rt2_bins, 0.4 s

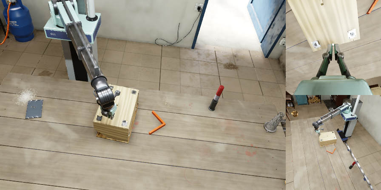R 780 468 225, -20 5 -98, 33 94 -2, 6. Base. Camera 1567 637 1339, -66 -1 -75, -10 99 8

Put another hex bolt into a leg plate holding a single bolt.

0 137 159 105 134 138 129 254 128 128 128
